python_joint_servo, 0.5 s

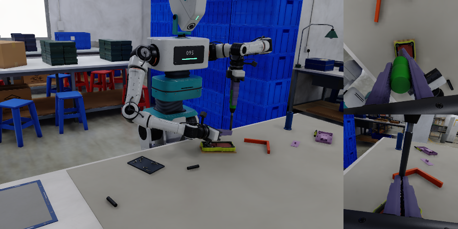R joints 25 27 -53 85 -63 46 -89, 406 78 851, 0 98 -21, 100 0 0, 3. L joints 102 30 -94 108 -79 89 -41, 406 88 1014, 0 -1 -100, 88 -48 0, 32. Torso joints 394. Base. Camera 1413 -984 1401, -78 54 -31, 56 83 3
right.servo_j([0.440, 0.464, -0.930, 1.484, -1.105, 0.810, -1.562])
right.gripper.move(0.003)
left.servo_j([1.779, 0.521, -1.639, 1.884, -1.384, 1.545, -0.717])
left.gripper.move(0.032)
torso.move(0.394)
base.move(0.000, 0.000, 0.000)

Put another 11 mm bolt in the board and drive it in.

right.servo_j([0.429, 0.454, -0.917, 1.470, -1.085, 0.825, -1.591])
left.servo_j([1.816, 0.517, -1.675, 1.886, -1.366, 1.523, -0.238])
left.gripper.move(0.000)
